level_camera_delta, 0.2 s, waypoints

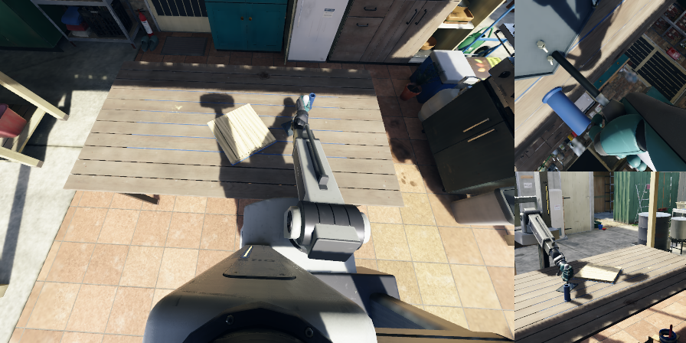R 305 761 723, 79 5 61, -60 18 78, 0, tips 35 66 101, 18 32 74, 5 29 74, -8 26 68, -19 27 69. Base. Camera 884, 0 93 36, 100 0 0

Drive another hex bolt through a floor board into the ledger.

R501501500500500501500t499502500i501500500m500500500r499501486l501500478 B500500500
